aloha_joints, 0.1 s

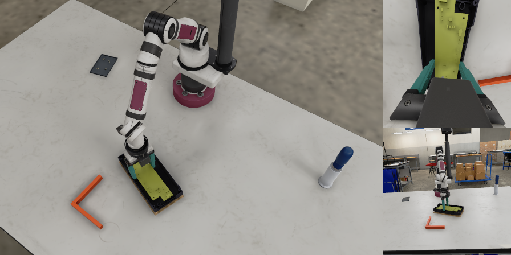R joints -10 42 100 -12 44 -71, 412 73 48, -1 0 -100, 94 -35 -1, 61. Camera 766 509 1086, -47 -32 -83, -56 83 0
[-0.176, 0.731, 1.745, -0.203, 0.774, -1.243, 0.77]

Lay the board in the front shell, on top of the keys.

[-0.176, 0.734, 1.748, -0.200, 0.765, -1.242, 0.64]
